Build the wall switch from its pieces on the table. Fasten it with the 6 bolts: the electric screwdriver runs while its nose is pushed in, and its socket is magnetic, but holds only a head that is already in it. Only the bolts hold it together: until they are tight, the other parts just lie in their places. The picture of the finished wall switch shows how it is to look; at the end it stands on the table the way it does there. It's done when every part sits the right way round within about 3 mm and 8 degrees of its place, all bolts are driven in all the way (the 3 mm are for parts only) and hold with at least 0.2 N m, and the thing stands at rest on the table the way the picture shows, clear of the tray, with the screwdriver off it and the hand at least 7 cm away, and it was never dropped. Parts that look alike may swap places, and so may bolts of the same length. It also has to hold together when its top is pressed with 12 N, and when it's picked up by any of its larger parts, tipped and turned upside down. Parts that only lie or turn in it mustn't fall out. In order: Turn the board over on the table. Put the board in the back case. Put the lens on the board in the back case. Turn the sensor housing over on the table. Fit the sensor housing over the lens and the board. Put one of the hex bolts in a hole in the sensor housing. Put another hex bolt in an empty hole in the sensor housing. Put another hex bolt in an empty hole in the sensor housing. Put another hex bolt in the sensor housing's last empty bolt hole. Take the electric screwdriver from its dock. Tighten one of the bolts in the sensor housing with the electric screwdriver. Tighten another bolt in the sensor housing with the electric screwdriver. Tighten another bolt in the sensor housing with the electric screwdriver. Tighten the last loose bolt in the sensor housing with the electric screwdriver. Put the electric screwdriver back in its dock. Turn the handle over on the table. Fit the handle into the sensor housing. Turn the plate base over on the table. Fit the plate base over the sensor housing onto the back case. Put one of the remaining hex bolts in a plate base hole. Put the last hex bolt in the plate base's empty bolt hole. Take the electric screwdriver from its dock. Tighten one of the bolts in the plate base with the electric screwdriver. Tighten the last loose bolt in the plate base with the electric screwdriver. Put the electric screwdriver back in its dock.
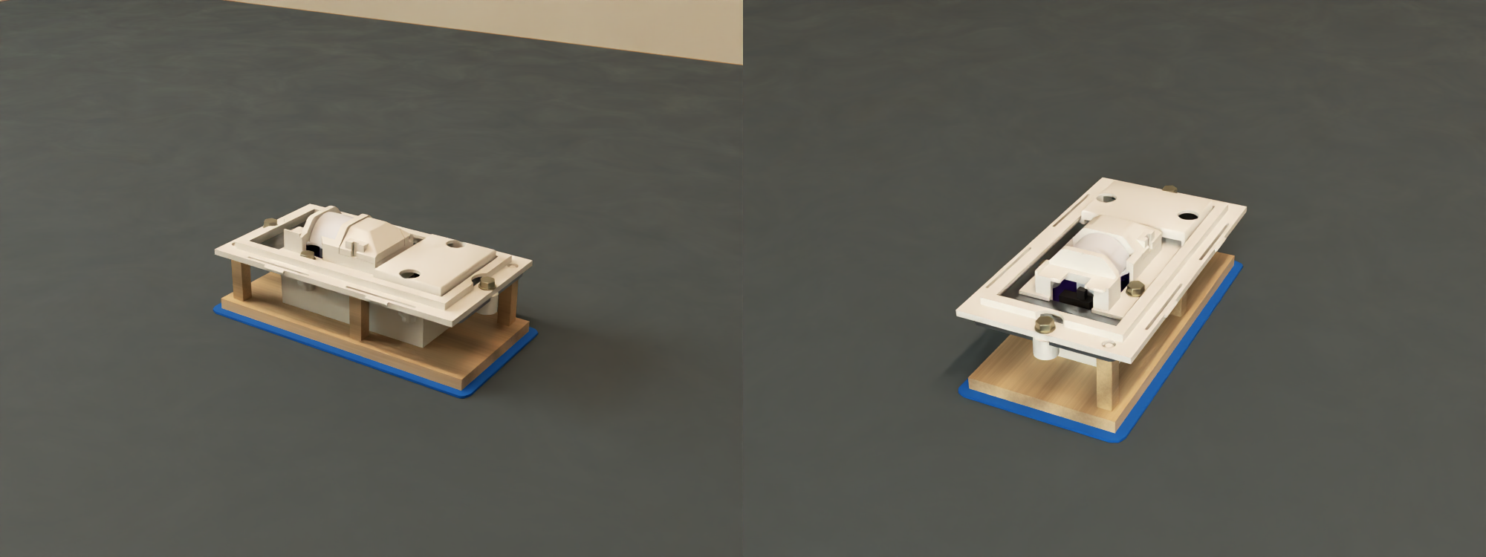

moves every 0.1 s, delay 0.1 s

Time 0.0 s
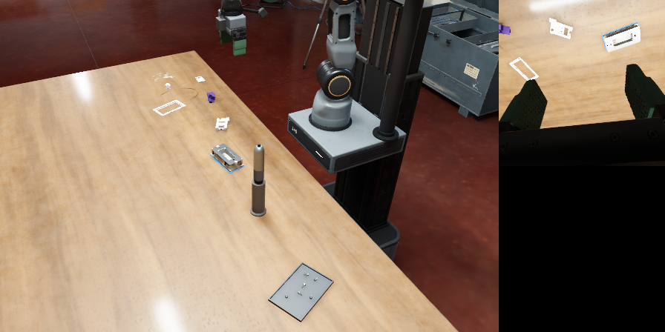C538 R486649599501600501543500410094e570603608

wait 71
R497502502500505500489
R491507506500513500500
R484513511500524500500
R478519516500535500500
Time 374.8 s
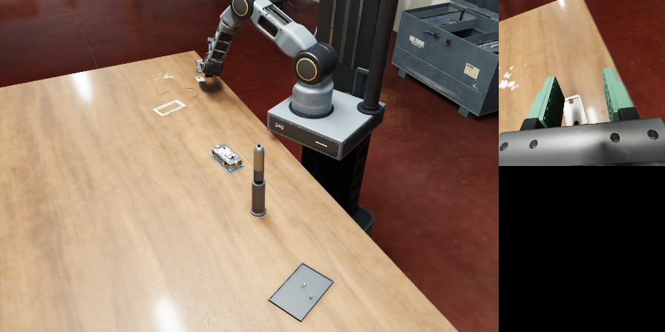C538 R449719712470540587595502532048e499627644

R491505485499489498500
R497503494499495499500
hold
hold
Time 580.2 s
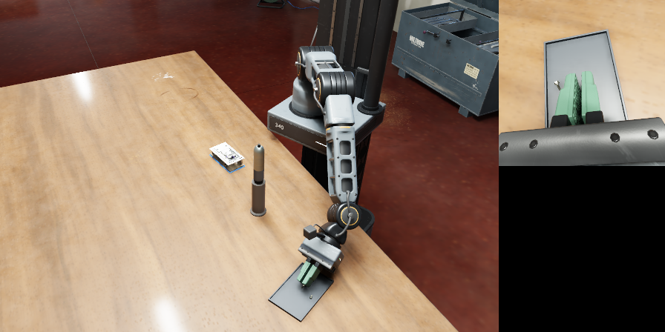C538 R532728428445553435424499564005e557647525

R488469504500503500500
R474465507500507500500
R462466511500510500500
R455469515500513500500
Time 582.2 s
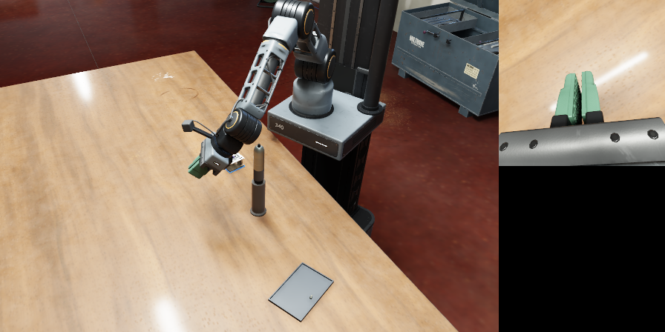C538 R461689491435576505498492600005e528608553

R487504557502515485500
R490505557500514485500
R494507557498514484500
R498510557497514483500
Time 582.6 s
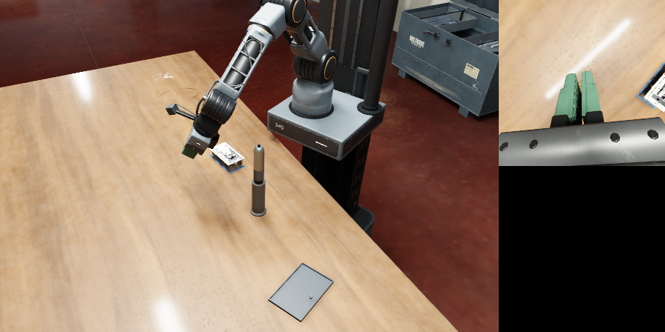C538 R456690515455587518517488598005e523603563

R503512556496515482500
R507514556494515482500
R511517553491516482500
R514520550489517482500
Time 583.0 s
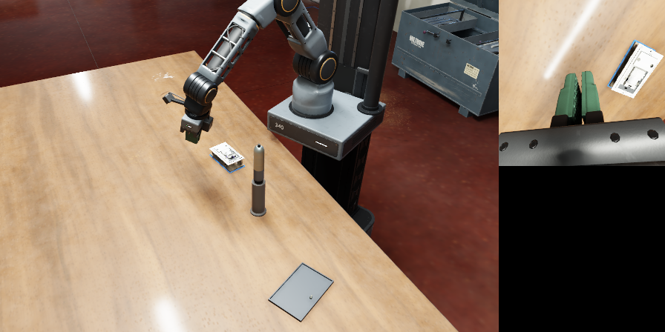C538 R457696539483597519535488593005e519599574

R515522548487519483500
R516523546485521484500
R517525543484523487500
R518528541484524489500
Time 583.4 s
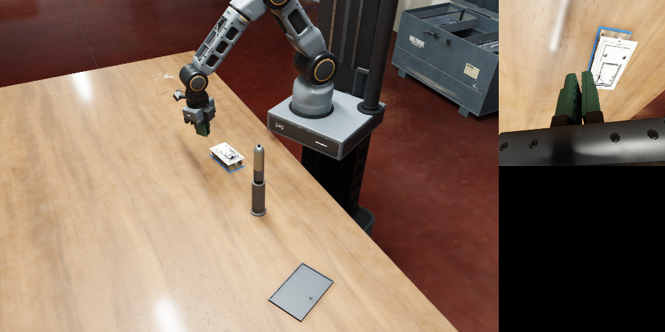C538 R464706562513599497560495580005e514598588

R514530534487522492500
R509530524492517496500
R505527513496509498500
R502522505
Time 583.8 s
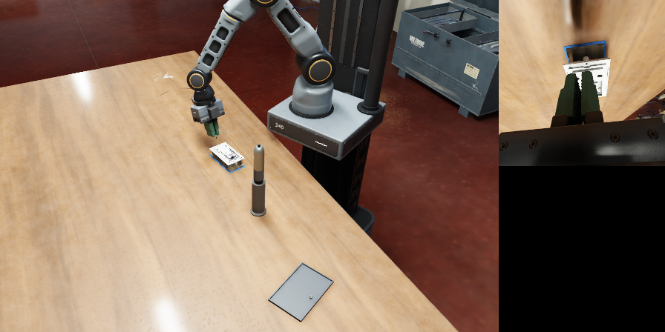C538 R470719575519595475580500560005e506602595

R500512500
R500504499
hold
R500500500500501500500
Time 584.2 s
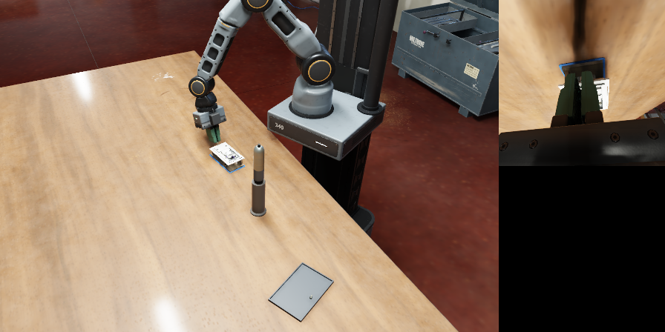C538 R470723575519595475580500559005e504604594

hold
R500500500500500500500
hold
hold
hold
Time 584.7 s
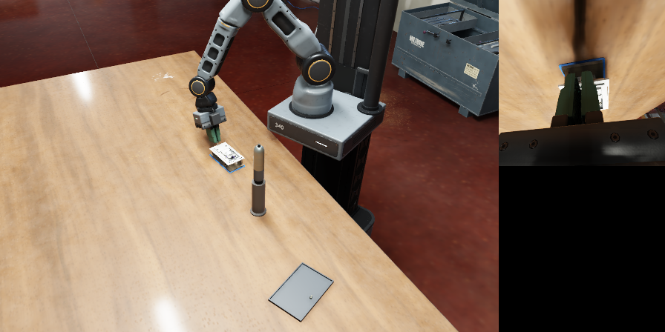C538 R470723575519595475581500559005e504604594

R500499500
R500490500
R500479498501499500500
R495470487505491502500
R489467473510481505500
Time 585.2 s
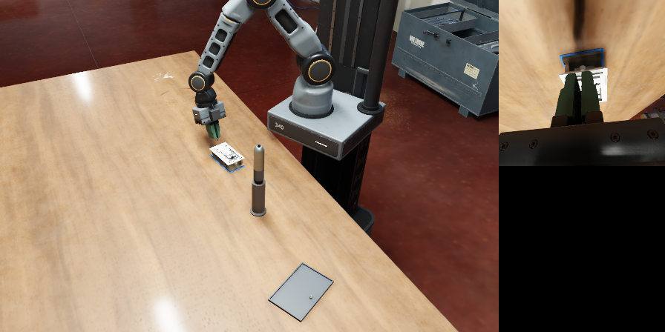C538 R470717574519595476580499560005e507601595

R484468462514476508500
R482471457516476511500
R481474454517477514500
R483477451516479516500
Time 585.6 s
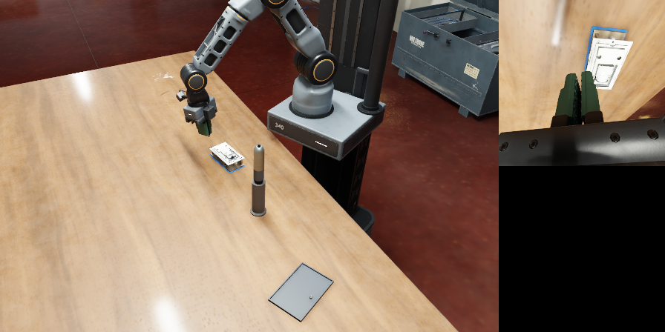C538 R462704558509600503555493583005e515598585

R485480448513481518500
R487482446511482519500
R491484444509483519500
R495487443506484519500
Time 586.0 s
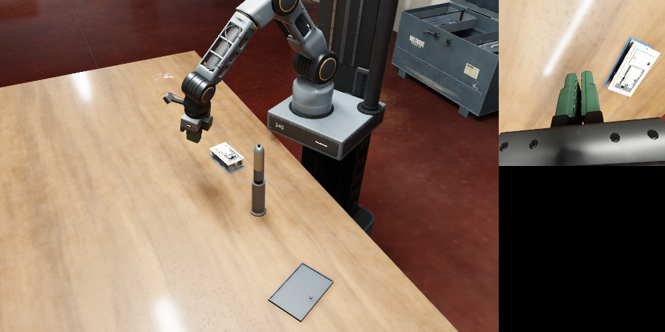C538 R456695533476595521531487594005e520600571

R498489442504485518500
R501490441502485518500
R506493442500485516500
R512495442499485515500
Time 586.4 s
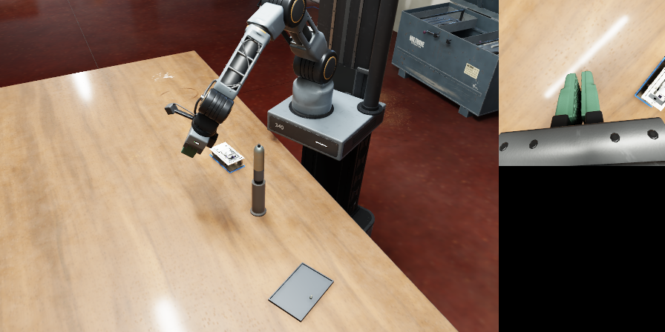C538 R456690511451585518515488598005e523604562

R516498442498485514500
R519500442497485513500
R522503445497485512500
R526505445496485511500
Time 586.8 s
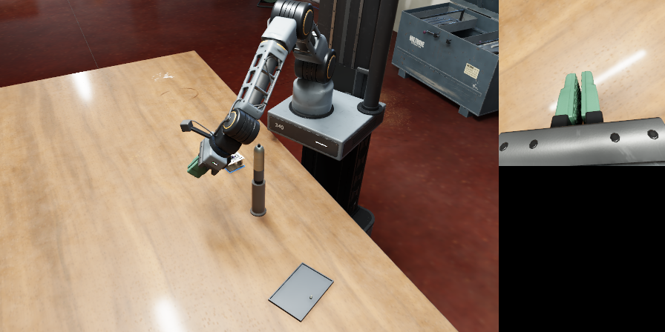C538 R463689486432574503495492600005e528609552

R529507448496485509500
R532509450496485508500
R535512454496485507500
R537514457496485506500
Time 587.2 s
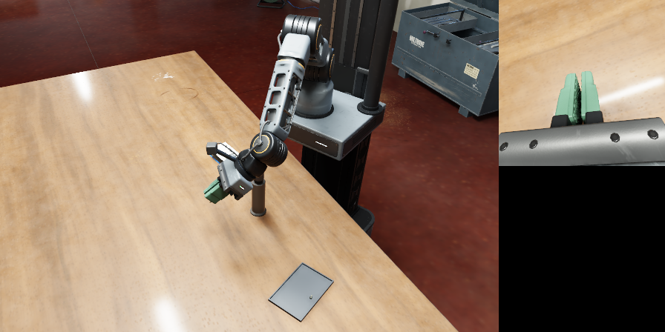C538 R478693462424562481472496596005e536618541

R541516460496485505500
R544519463497485504500
R546520465497485503500
R547522467497485503500
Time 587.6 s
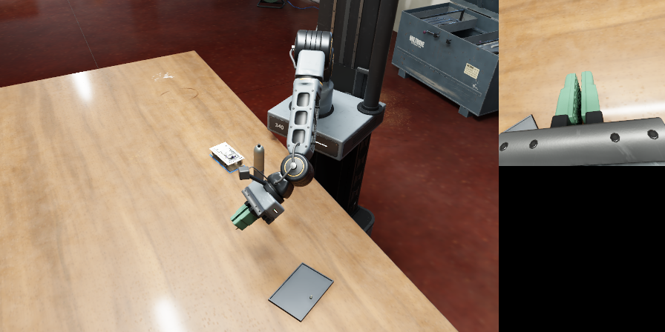C538 R496700445427556462452498588005e544625534

R548524470497485502500
R547526474498485501500
R547527478499485501500
R548528480499485501500
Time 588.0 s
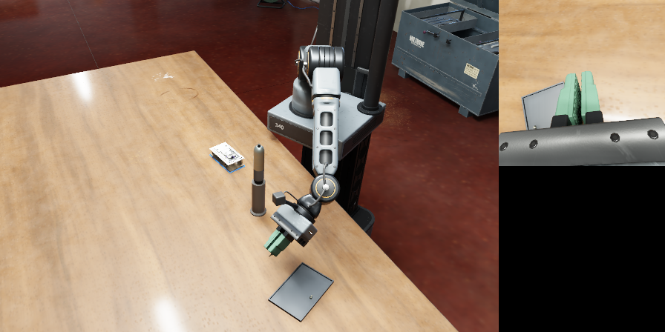C538 R517711433435553445434499576005e551634529

R542530485500487500500
R535531490500490499500
R522529495500493499500
R509522498
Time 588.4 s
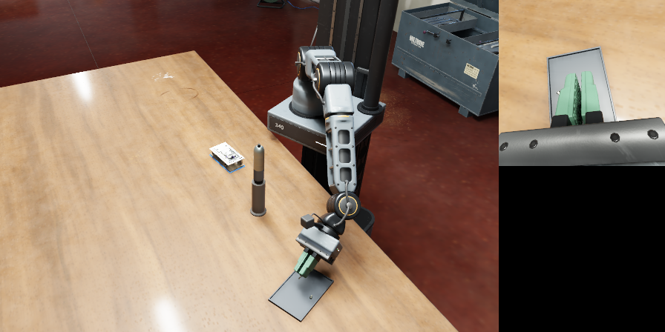C538 R532723429445552435424499565005e557643526

R501513500
hold
hold
hold
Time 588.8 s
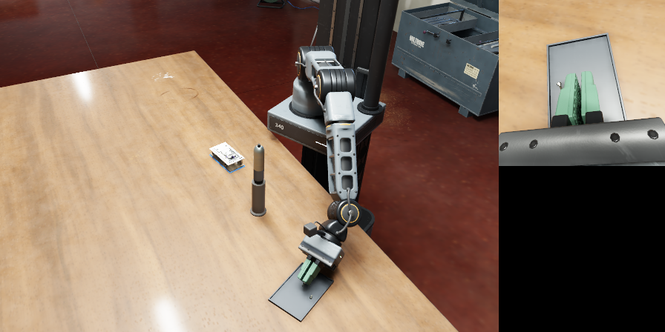C538 R532726428445553435423499564005e557645526

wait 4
R499501499
R499502499
R500503500
R500502500500500501500
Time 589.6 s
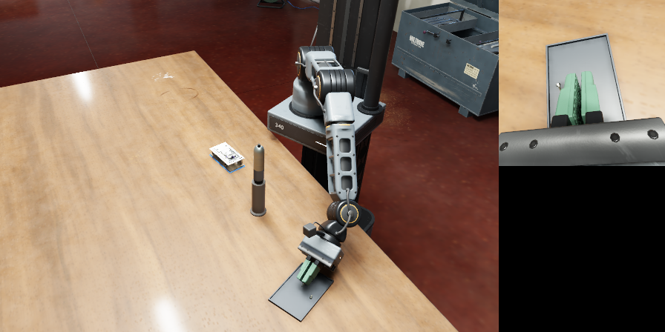C538 R532727428445553435423499564005e557646525

R500502500
R500502500
R500502500
hold
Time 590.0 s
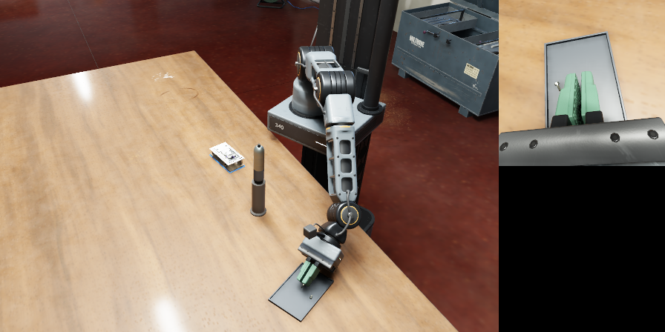C538 R532728428445552435423499564005e557647525

R500501500
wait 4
R500500500500500500514
R500500500500500500509
hold
hold
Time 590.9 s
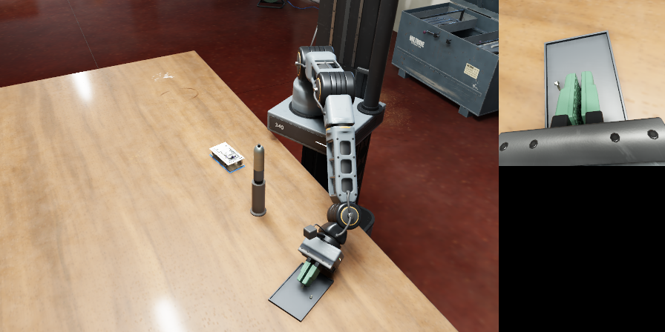C538 R532728428445552435423499564005e557647525

hold
hold
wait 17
R500499500500500500510
R500493501500500499500
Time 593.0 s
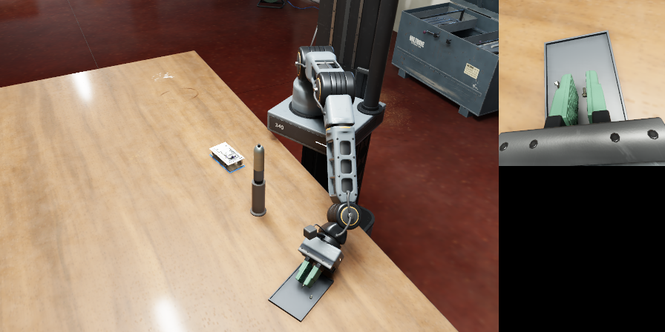C538 R532728428445552435423499564014e557647525

R500488502
R500490501
hold
hold
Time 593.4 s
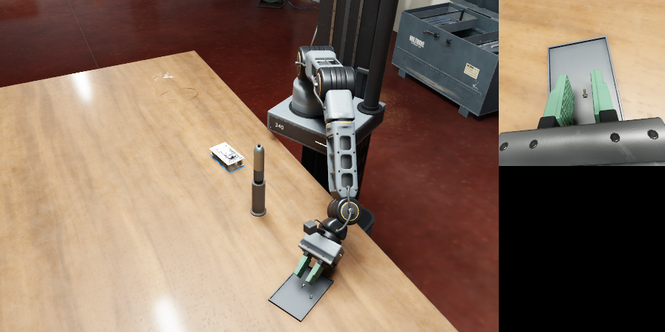C538 R532725429445553435423499564024e557644526

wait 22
R500500500500500500496
R500501500500499500500
R500503499500498500496
R499505499
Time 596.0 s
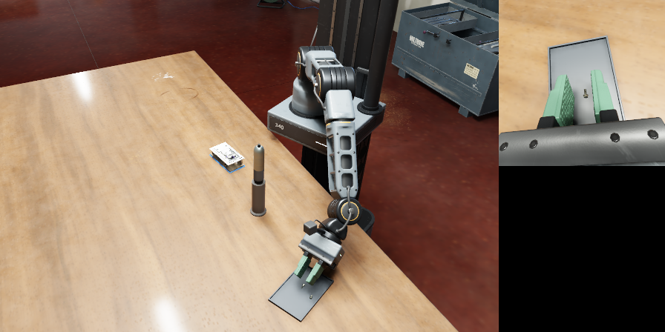C538 R532725428446553435423499564023e557644526

R499505499500498500496
R499505500
R500505500
R500504500
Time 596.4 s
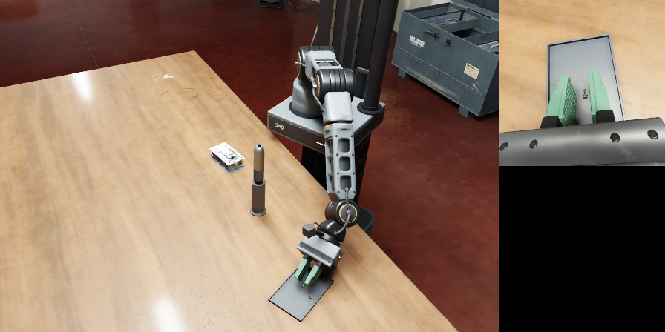C538 R532727428447553433421499562015e556645526

R500503500
R500502500
R500502500
R500502500500500500503
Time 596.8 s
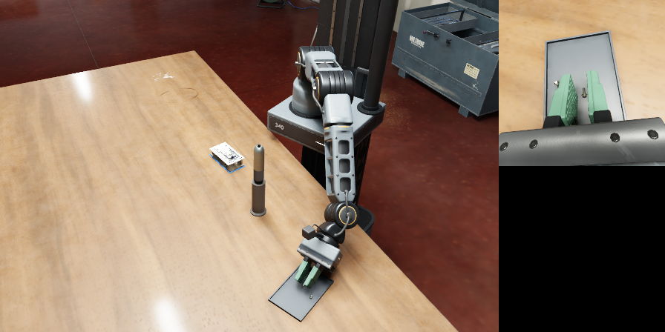C538 R532729428447553433421499562015e556646525

R500503501
R500500500
hold
R500500500500500500503
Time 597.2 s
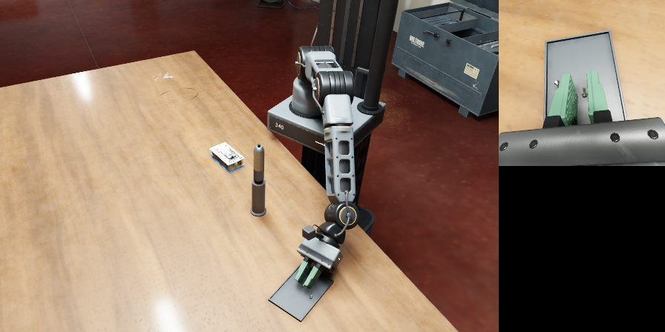C538 R532729428447553433421499562018e556647525

R500500500500500500495
hold
hold
hold
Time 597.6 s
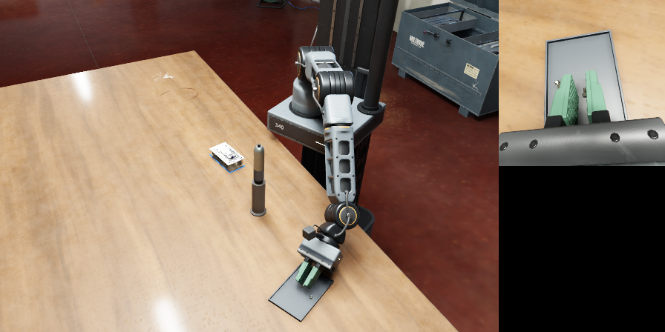C538 R532729428447553433421499562013e556647525

hold
R499499500
R499499500500500500496
hold
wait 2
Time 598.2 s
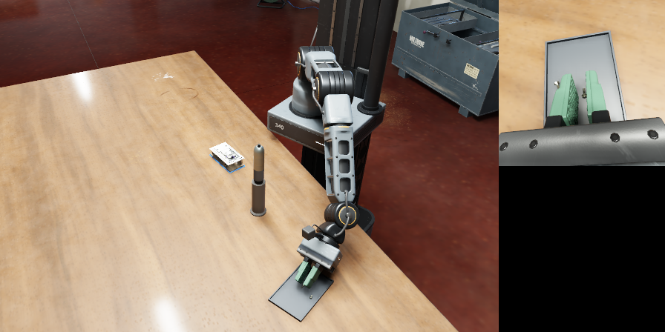C538 R532728428447553433421499562009e556646525

R500500500500500500497
hold
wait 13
R500494500
R501483501
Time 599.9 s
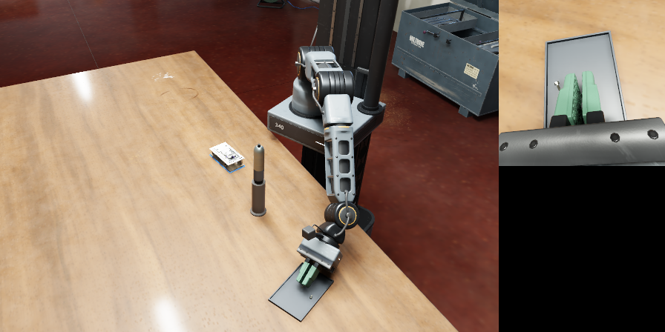C538 R532728428447553433421499562006e556647525

R494471502500502500500
R481464504500506500500
R466463509500509500500
R456467514500512500500
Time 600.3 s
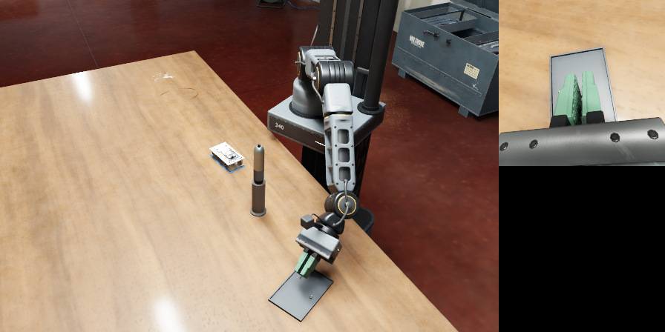C538 R529718429445552435424499565006e555639527

R451471518501514500500
R451475522501514500500
R451476526501514499500
R452478529502515498500
